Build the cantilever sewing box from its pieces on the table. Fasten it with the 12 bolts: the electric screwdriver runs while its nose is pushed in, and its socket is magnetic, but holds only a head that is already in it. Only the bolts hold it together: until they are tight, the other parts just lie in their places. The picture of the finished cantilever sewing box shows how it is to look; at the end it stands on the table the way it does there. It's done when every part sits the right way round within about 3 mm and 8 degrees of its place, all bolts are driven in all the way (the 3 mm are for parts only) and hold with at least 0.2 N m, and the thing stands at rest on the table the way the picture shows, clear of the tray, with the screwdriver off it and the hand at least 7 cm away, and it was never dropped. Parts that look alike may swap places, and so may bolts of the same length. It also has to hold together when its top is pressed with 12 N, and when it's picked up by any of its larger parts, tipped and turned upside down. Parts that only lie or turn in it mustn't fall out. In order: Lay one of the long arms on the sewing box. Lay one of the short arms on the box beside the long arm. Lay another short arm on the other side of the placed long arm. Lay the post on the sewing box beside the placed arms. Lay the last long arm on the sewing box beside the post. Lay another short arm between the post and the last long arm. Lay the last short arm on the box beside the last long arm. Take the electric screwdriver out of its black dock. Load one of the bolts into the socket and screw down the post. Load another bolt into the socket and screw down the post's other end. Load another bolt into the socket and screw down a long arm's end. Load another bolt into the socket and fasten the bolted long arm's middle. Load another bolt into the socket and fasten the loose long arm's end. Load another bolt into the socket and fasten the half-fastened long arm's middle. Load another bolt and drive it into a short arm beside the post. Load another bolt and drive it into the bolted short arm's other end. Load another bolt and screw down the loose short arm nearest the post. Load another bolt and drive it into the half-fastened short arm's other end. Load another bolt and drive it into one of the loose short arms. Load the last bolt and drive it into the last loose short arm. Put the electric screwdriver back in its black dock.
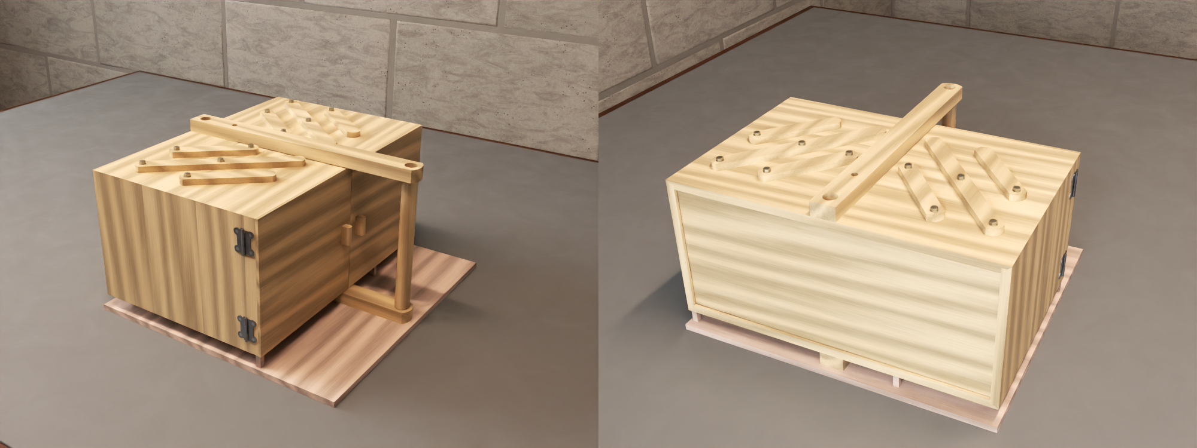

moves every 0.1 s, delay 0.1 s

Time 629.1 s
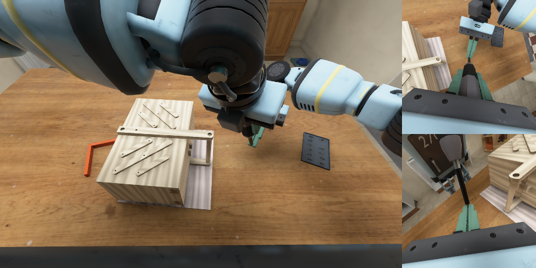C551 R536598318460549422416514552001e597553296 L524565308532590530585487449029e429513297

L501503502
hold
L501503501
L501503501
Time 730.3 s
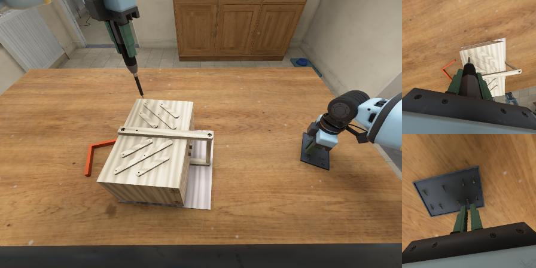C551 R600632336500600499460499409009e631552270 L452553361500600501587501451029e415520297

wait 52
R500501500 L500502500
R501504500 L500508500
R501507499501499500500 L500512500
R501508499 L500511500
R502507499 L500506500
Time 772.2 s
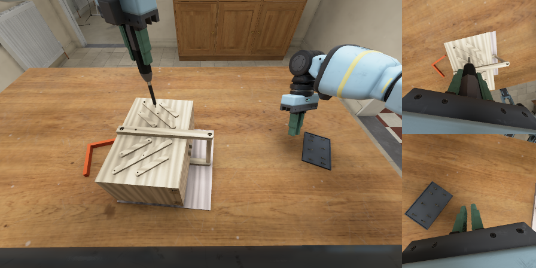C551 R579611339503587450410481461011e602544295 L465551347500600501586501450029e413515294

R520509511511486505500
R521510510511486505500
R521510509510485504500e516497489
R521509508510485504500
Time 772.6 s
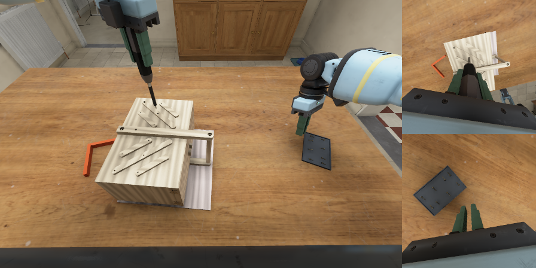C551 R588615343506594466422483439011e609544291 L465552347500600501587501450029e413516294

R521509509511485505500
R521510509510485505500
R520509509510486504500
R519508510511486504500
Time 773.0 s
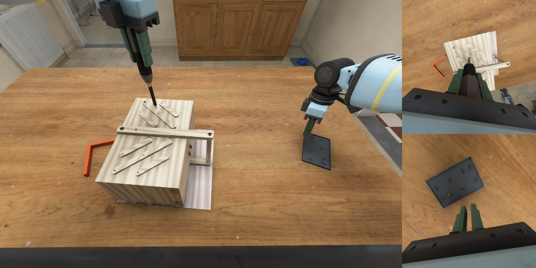C551 R597619347505598481439488421011e616544286 L465552347500600501587501450029e413516294

R518510509510487504500
R517512507508488504500
R512515505506491503500
R507516503504495502500
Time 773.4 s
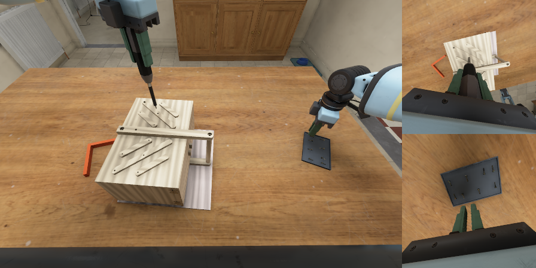C551 R605623351501600496457497410011e621546281 L465552347500600501587501450029e413516294

R503515501
R501512501
hold
R500502500
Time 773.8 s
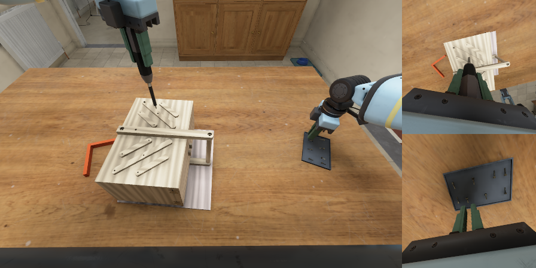C551 R607630352500600499461499408011e622550280 L465552347500600501587501450029e413516294

hold
L500499500
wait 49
R501503500500499500500 L500505500
R502506500e498499501 L500511501
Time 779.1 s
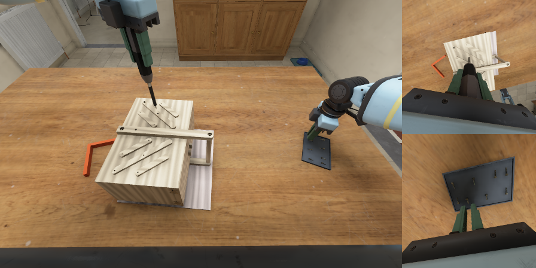C551 R607630352500600499461499408011e622550280 L465552347500600501587501450029e413516294

R502508499501499499500 L500512501
R501506500501499499500 L500507501
R501505499500499500500 L500504500
hold
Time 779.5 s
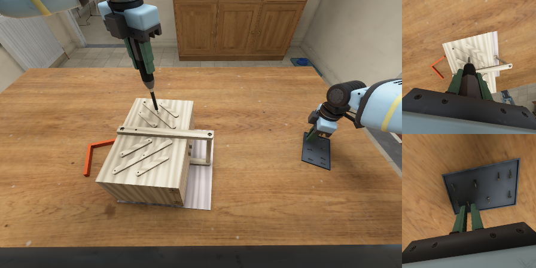C551 R608634352501600500462500407011e621551281 L465557347500600501587501450029e412518295

hold
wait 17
R501501499
hold
R501502499
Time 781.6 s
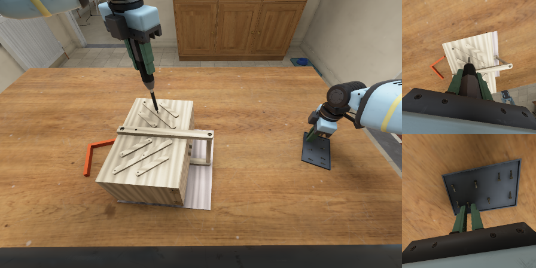C551 R608634352500600500463500407011e621551281 L465557347500600501587501450029e412518295

R500502500
R500503500
R500503500
R500503500
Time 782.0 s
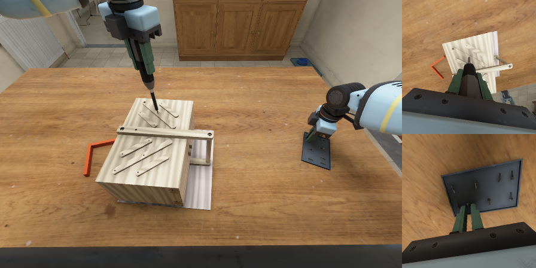C551 R608635351500600500463500407011e621552281 L465557347500600501587501450029e412518295

R500503499
hold
R500500500
hold
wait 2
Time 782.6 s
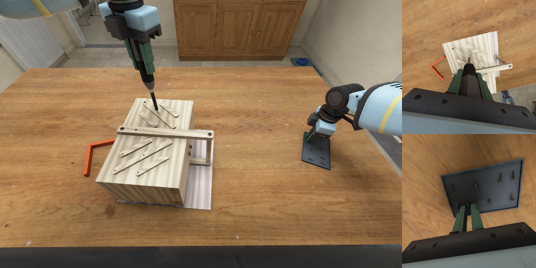C551 R608636351500600500463500407011e621552281 L465557347500600501587501450029e412518295

hold
hold
hold
R501500499500500500489
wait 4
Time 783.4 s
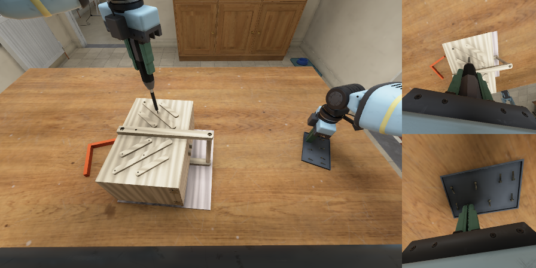C551 R608636351500600500463500407002e621552281 L465557347500600501587501450029e412518295

R500498500
R500495501
R500492501
R500492500
R500495500
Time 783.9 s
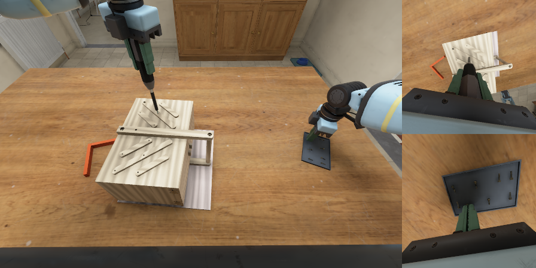C551 R608633351500600500463500407002e621551281 L465557347500600501587501450029e412518295

hold
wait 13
L500500500
L500502499
L500504499
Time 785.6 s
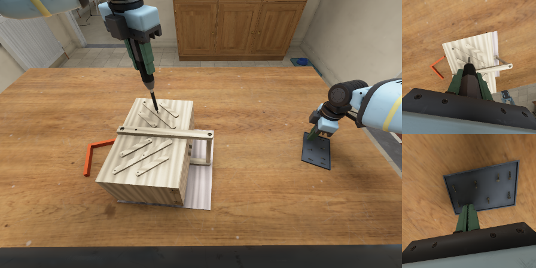C551 R608633351500600500463500407002e622551280 L465557347500600501587501450029e412519295

L500505500
L500505500
L500503500
L500502500
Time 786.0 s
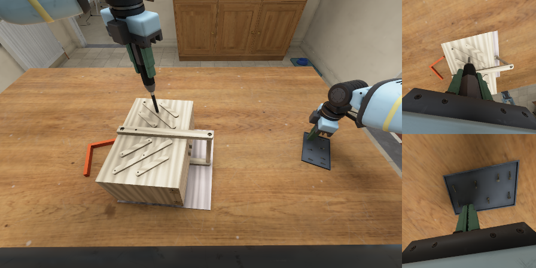C551 R608633351500600500463500407002e622551280 L465560347500600501587501450029e411520295

L500503500
hold
R500500500
hold
hold
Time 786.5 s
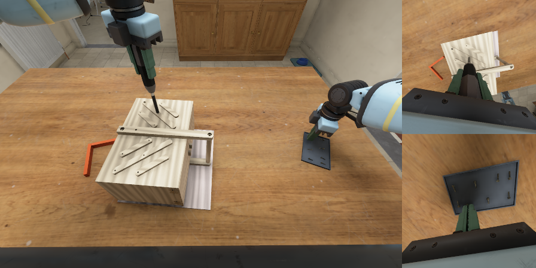C551 R608633351500600500463500407002e622551280 L465560347500600501587501450029e411520295

hold
hold
L500501500
hold
L500502500
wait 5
Le501520505
Re500500500
Le501508502
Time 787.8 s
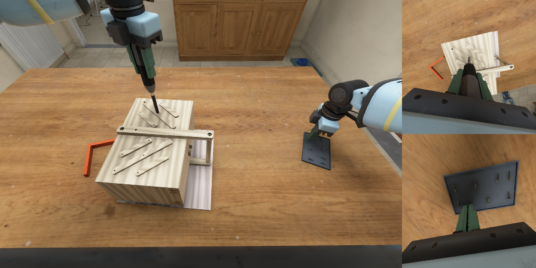C551 R608631351500600500463500407002e622550280 L465559347500600501586501450029e411521295

Re497494501
Le500506501
hold
hold
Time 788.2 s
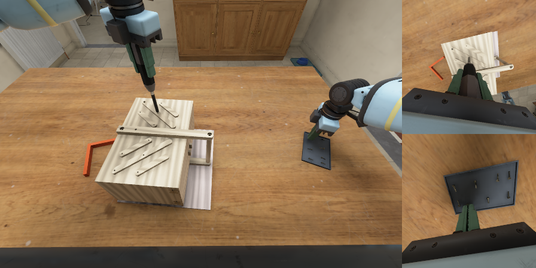C551 R608631352500600501463501407002e622550280 L465559347500600502586501450029e411523296

hold
hold
hold
hold
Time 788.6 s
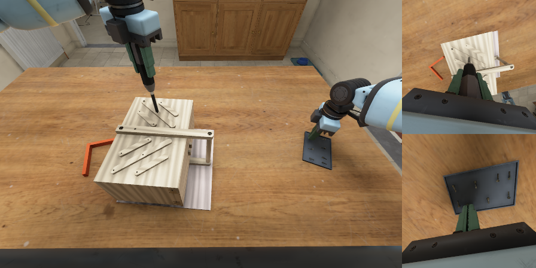C551 R608631351500600500463500407002e622550280 L465559347500600501587501450029e411523296

hold
L500503500
hold
L500504501
hold
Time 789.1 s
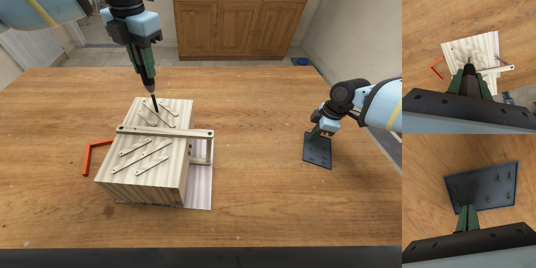C551 R608631351500600500463500407002e622550280 L465559347500600501587501450029e411523296

L500504501
L500504500
hold
L499504500
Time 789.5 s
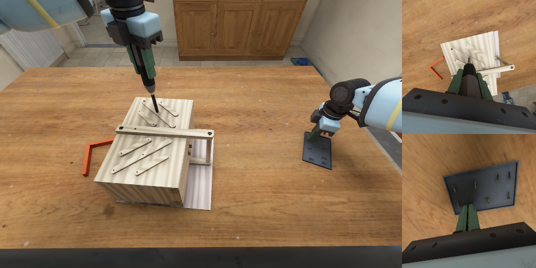C551 R608631351500600500463500407002e622550280 L465559347500600501587501450029e411524296

L500505501
hold
hold
hold
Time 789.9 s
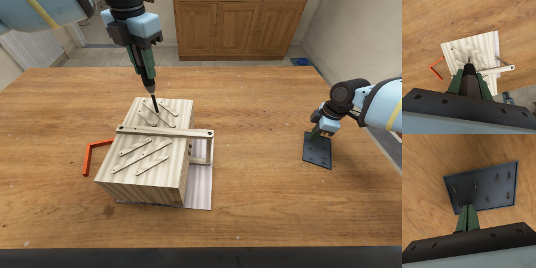C551 R608631351500600500463500407002e622550280 L465560347500600501587501450029e411524296

hold
hold
hold
L500505500
